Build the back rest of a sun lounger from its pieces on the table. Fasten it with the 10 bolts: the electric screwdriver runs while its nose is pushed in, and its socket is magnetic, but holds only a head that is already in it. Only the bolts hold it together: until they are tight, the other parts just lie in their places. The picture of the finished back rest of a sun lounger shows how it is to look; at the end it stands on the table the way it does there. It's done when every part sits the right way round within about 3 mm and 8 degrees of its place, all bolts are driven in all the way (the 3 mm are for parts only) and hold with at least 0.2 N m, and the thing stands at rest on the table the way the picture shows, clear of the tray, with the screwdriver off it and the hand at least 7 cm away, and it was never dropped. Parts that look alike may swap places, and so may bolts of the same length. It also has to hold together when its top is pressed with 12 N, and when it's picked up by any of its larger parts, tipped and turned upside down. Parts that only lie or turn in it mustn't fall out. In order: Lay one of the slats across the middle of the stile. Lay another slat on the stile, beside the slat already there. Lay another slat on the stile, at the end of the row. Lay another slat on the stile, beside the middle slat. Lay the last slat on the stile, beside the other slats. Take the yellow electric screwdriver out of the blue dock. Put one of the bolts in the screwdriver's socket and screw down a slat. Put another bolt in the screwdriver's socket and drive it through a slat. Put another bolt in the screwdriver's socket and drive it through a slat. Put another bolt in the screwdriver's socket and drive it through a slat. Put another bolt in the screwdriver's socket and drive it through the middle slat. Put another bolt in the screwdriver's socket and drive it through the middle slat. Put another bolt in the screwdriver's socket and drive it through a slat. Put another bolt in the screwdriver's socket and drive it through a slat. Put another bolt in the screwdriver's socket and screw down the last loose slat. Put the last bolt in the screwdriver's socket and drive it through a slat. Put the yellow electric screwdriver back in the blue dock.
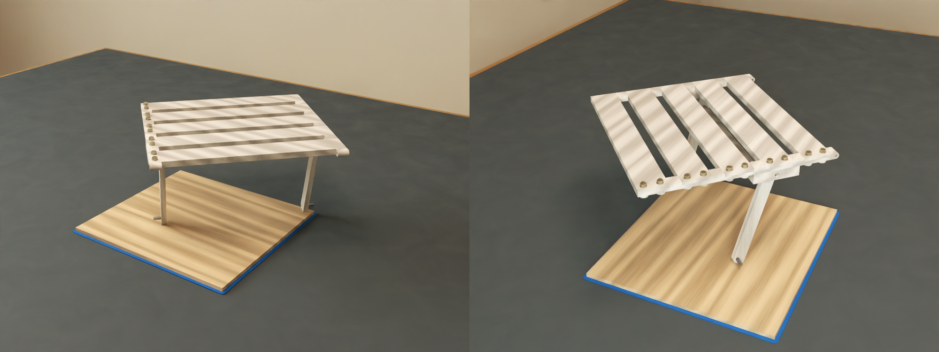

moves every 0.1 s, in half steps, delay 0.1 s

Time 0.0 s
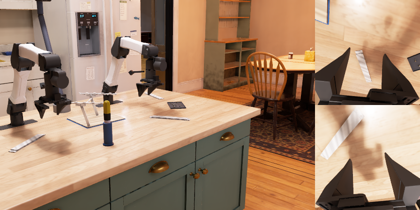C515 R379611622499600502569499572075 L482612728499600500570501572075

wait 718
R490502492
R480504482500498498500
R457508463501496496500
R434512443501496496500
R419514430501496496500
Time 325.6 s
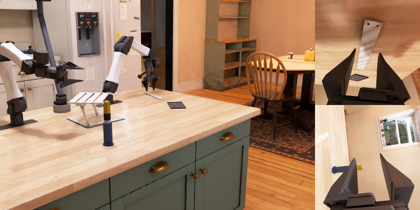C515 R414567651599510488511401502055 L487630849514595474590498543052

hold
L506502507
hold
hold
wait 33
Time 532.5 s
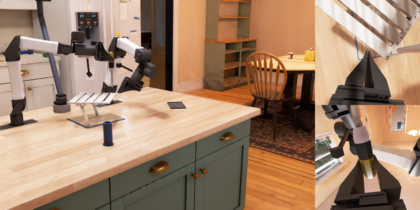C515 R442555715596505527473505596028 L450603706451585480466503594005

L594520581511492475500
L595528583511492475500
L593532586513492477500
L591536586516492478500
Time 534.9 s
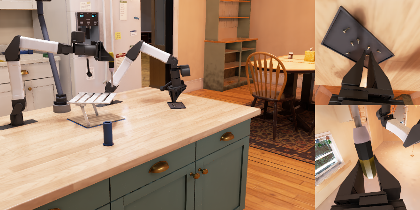C515 R442555715596505527473505596028 L525634776515597517445494583011

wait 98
L505508505
L499516506502500502500
L496524509501500504500
L494530510501502506500
L494530508
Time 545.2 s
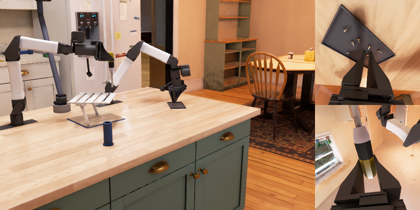C515 R442555715596504527473505596028 L526634776515597517445494583011

L495526505
L495522507
hold
hold
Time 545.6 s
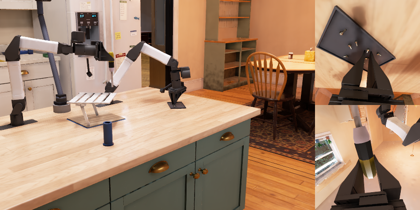C515 R442555715596504527473505596028 L525637776514598517446493584011

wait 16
L497516505
L494518501501500504500
L494518499
L494520501
hold
L494520501501500504489
hold
L493518504
hold
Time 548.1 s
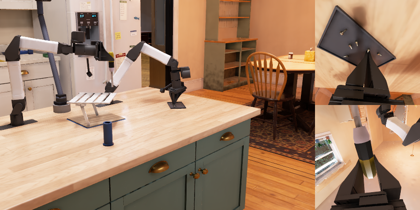C515 R442555715596504527473505596028 L525637776515598517446494584001

hold
L494508501501500504500
L498492502500500502500
L500476502500500500500
L504464501499500496500
L508462500
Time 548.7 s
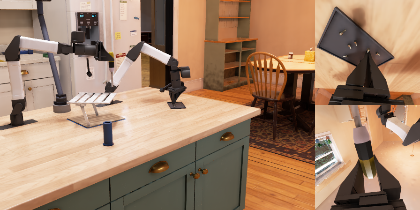C515 R442555715596504527473505596028 L525635776513598517446493584001

hold
hold
hold
hold
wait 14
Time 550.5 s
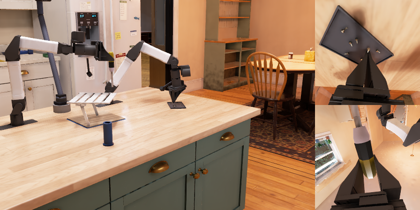C515 R442555715596504527473505596028 L525634776514598517446493584001

hold
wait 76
R499442504504496483500 L494482493498500498500
R497442513504490483500 L474484485493500506500
R494440530504476483500 L450482476487498513500
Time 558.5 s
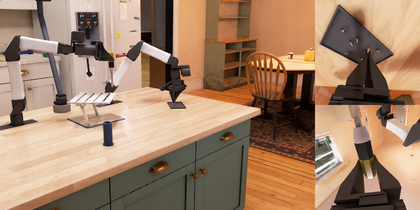C515 R442555715596504527473505596028 L525633776514598517446493584001

R492440545502464483500 L424478464480498521500
R490446556500454482500 L404472454477498526500
R486456558500446480500 L392464448474496528500
R483474553498444482500 L389462445472496531500
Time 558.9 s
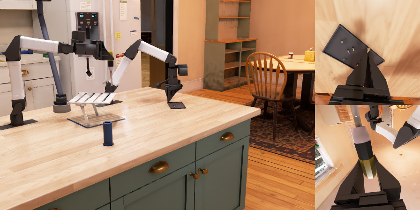C515 R441554722590504544456505590028 L515631771504600507445496584001

R484488547496446482500 L391464443470496531500
R486490536496454482500 L393470442470496531500
R492486526498466480500 L390472441470496531500
R497476515500478482500 L389474443471496533500
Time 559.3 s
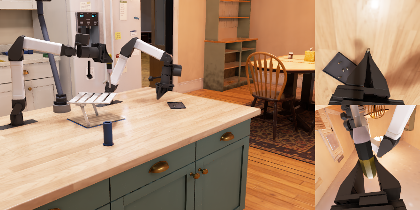C515 R437560730571507570430506571028 L497626762485598490444500583001

R501470506 L390474447471496533500
L392472448471494535500
L393470444471494535500
L393472442471496533500
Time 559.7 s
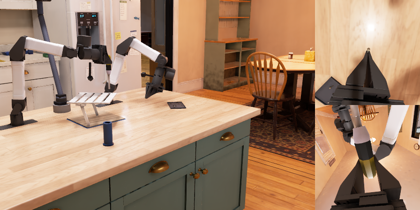C515 R436561732565507576424507564028 L479622753467591473442503581001

L393478444471496533500
L390480449471496533500
L389482451471496533500
L389480451471496533500
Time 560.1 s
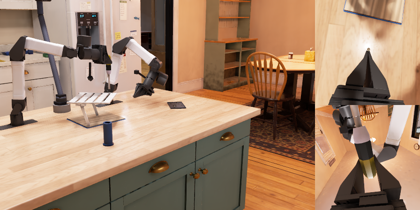C515 R436561732565507576424507564028 L459618742450574456438505579001

L392478450471496535500
L397476451471498535500
L400474455471498535500
L412476464476498530500
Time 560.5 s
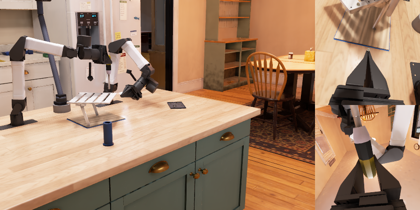C515 R436561732565507576424507564028 L443615735438557445436505577001

L433478476481500523500
L456484485487500515500
hold
hold
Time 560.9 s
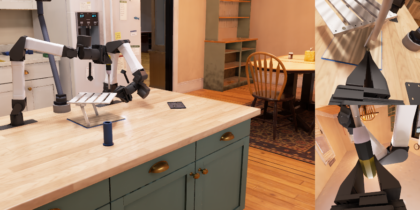C515 R436561732565507576424507564028 L431612730431540439435504576001

hold
hold
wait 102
L498494498
L500488498
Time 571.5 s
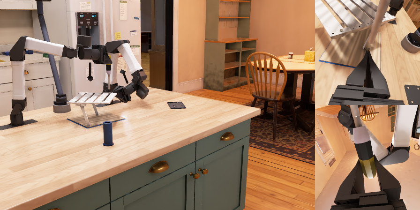C515 R436562732565507576424507564028 L430612729431539439435504576001

L503478495498500498500
R506462499 L503472495
L503470493
R504462501 L501474494
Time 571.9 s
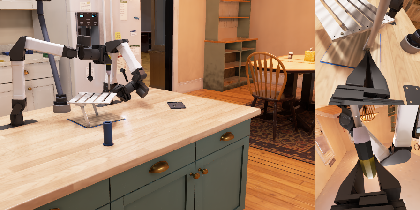C515 R436561732565507576424507564028 L430610729431539439435504576001

L501478494
R504468501503500485500 L501482496496498501500
R504474501501498487500 L503484495
R506480499500498490500 L503484495496498501500
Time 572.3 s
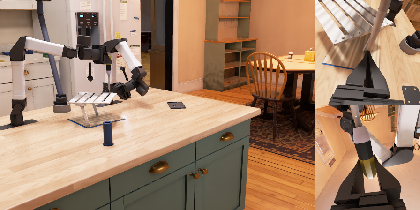C515 R436562732565507576424507564028 L430607729431539439435505576001

R506484501500494492500 L503482495496498501500
R508486500501492494500
R508488500499492496500
R502482502501496494500 L503484495
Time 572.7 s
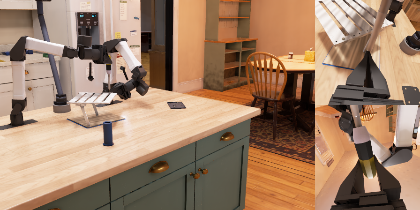C515 R436562733562507578421507561028 L430607729431539439435505576001

R497476505503502493500
R497474503
R496474501
R494476501502502491500
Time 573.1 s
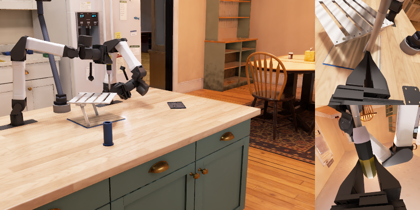C515 R436561733562507578422507562028 L430607729431539439435505576001

hold
hold
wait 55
L503486497
R496478501 L506488499
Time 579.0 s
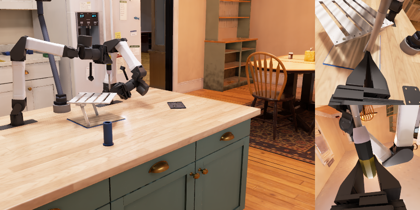C515 R436561733563506577422507563028 L431607729432539438435505576001

R498480500 L504488501
R496480501501500494500 L504490501498498502500
R497482503 L506490501
hold
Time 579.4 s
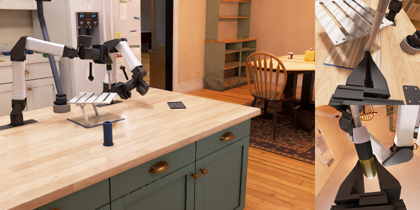C515 R436561733563506577422507562028 L431607729432539438435506576001

R498484500
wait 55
L504490499
hold
hold
hold
R500484500501498494500 L505488497499496504500
R503482497501496494500 L505484497497496503500
R504486501499492494500 L507480494495496503500
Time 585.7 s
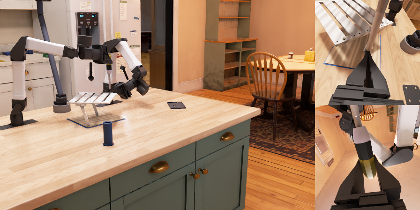C515 R436561732563506577422508562028 L431606729432539438435506576001

R506492501499490496500 L508476492
R506496501500490498500 L508476492495494503500
R504500501
R504502501500494500500
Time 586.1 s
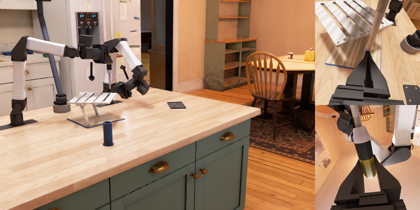C515 R436561732560506580420508559028 L431606729432539438435507576001

R504502501
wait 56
R502498502500500498500
R499488504501504496500 L505480493495496503500
R498482502503510493500
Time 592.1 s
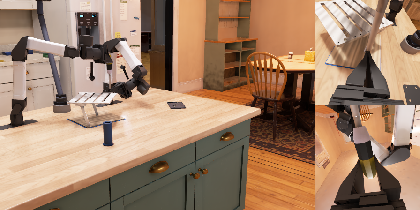C515 R436561733558506581419508558028 L431606729432539438435507576001

R496482501503516493500 L505478493
R494484501503518493500
R496484501503518493500
R496484501503514495500
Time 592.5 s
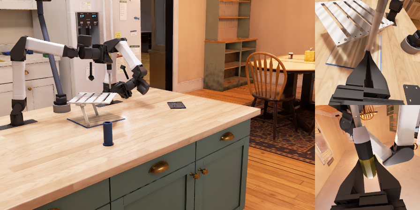C515 R436560733564506576423508564028 L431606729432540438435508576001

R496482501
hold
R494482501503502493500
hold
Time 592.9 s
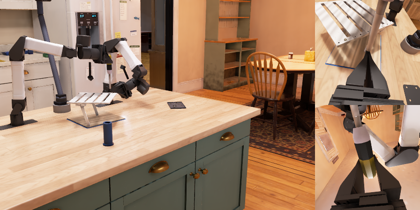C515 R437561733569506573427508568028 L431606729432540438435508576001

hold
hold
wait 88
L503480493495496503514
R495480503 L503480493497496503511
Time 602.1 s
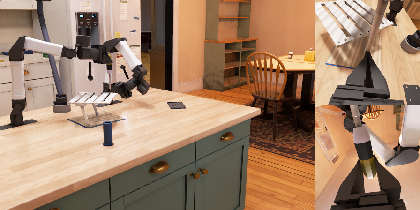C515 R436561732569505572428508569028 L431606729432540438435508576001

R495478503503500493500 L505482495
R497464503504500489500 L505490497499498504500
R499454504505498485500 L508498500498500502500
R501446504 L513500505500500500500
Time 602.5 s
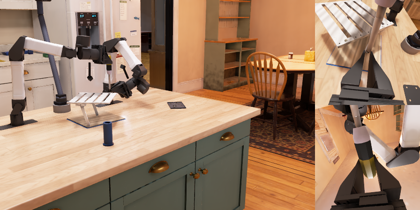C515 R436561732569506572428508569028 L432605729433540438435508576012

R504438501 L520500514500502498500
R515430486502496483500 L514494524495512487500
R528424469502494481500 L504490528490524472500
R543432443500490482500 L494490528483536459500
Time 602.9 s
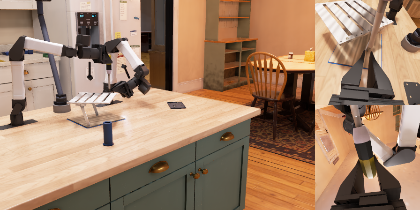C515 R437560732568507573427507568028 L434605731432540439437511577012

R553448425498486484500 L490492527476546448500
R547462428499486486500 L488494527472550441500
R534468441499486486500 L483494526472554439500
R517468465 L485494526471554437500
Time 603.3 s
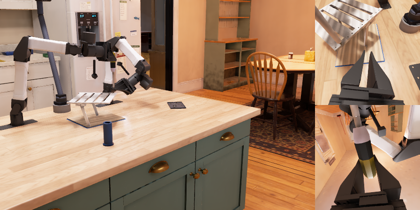C515 R445557720563507577422508562028 L432604736432554451468538587012

R508464482 L489494523471554437500
L490492521469554435500
L492494518469554437494
L493492516469556437500
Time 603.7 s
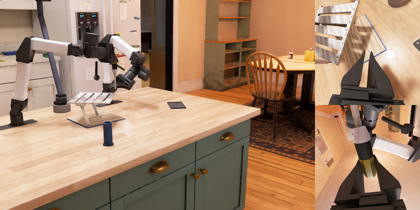C515 R446558717561507579421508560028 L429603740439568460507554584012

L495490515471556437500
L497488513471556437500
L496486511469556437500
L497486507472556439500
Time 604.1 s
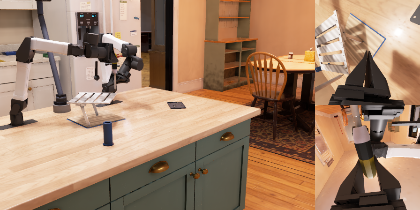C515 R446558717561507579421508561028 L428602743456583466557555561003

L497484503472558441500
L498482498474558440500
L496480493474558440500
L498478484477560442500
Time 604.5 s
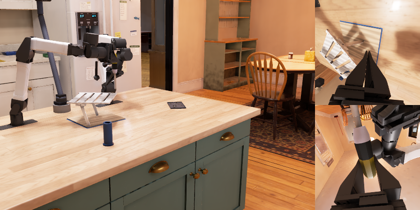C515 R446558717561507579421508561028 L427600744471589466585540533003

L499476476477560444500
L501480467481560445500
L501482461485562444500
L500482455490562445500
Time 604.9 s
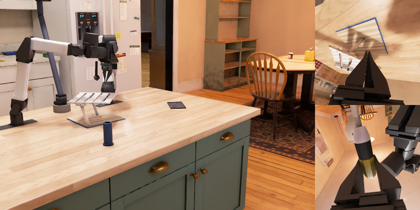C515 R446558717561507579421508561028 L426598742489592463599511496003

L500478447490562445500
L501478440492562444500
L504478438494562444500
L507480433496560446500
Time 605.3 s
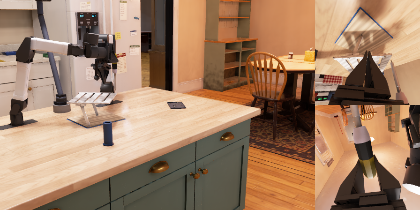C515 R446558717561507579421508561028 L427596734504591460589478460003

L508484428498558447500
L510496424503558448500
L509512422507558449500
L511524422509554451500
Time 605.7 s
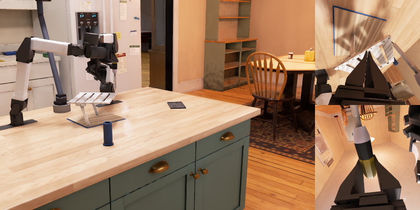C515 R446558717561507579421508561028 L428594724518588456559455433003

L516534427510550455500
L516538443511538465500
L511538459508528474500
L507532476507516484500
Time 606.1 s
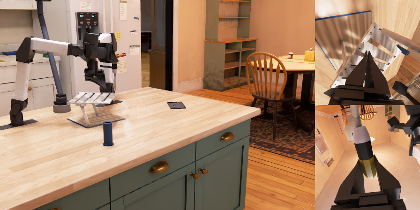C515 R446558717561507579421508561028 L431598710527584454522447418003

L508528488
L505524495
L504522499503500497500
L501522506508500500500
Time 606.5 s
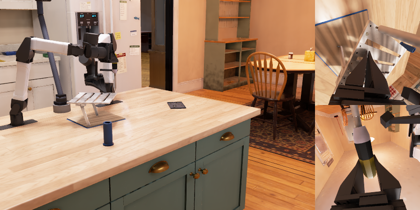C515 R446558717561507579421508561028 L431601708529584453516448416003

L500522508511500502500
L498524511513500501500
L499524513513500503500
L499524515
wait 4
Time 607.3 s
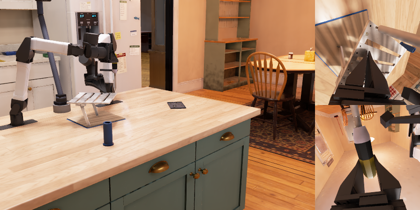C515 R446558717561507579421508561028 L431602708528584454516448416003

hold
hold
hold
hold
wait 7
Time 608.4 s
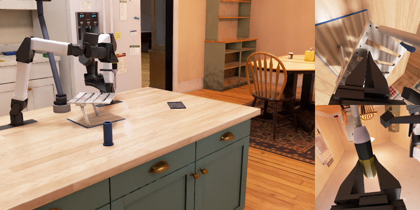C515 R446558717561507579421508561028 L431602708528584454516448416003

hold
hold
hold
hold
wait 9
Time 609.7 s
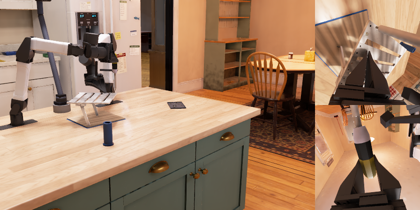C515 R446558717561507579421508561028 L431602708528584454516448416003

hold
hold
hold
hold
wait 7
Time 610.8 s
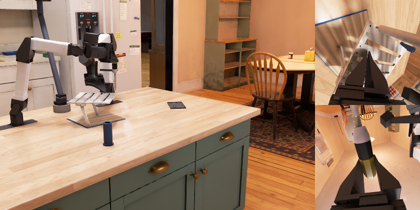C515 R446558717561507579421508561028 L431602708528584454516448416003

hold
hold
hold
hold
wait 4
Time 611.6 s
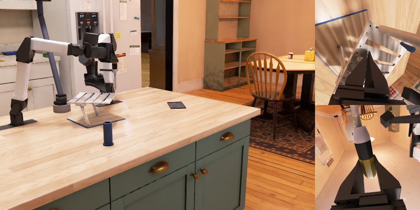C515 R446558717561506579421508561028 L431602708528584454516448416003

hold
hold
hold
hold
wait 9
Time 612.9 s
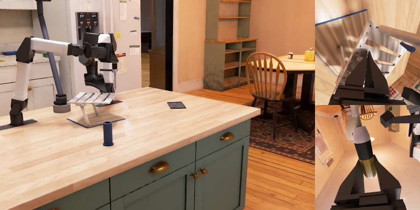C515 R446558717561506579421508561028 L431602708528584454516448416003

hold
hold
hold
hold
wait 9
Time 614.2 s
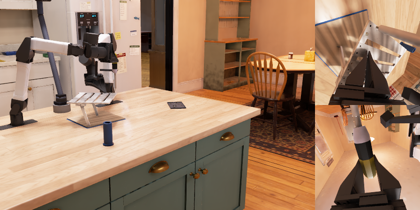C515 R446558717561506579421508561028 L431602708528584454516448416003

hold
hold
hold
hold
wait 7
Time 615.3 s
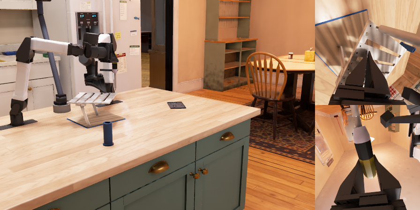C515 R446558717561506579421508561028 L431602708528584454516448416003

hold
hold
hold
hold
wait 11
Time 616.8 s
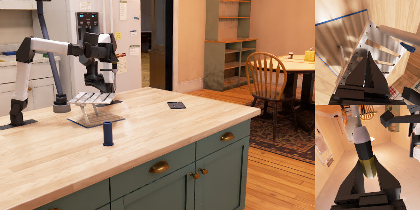C515 R446558717561506579421508561028 L431602708528584454516448416003

hold
hold
hold
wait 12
R502468502499498488500
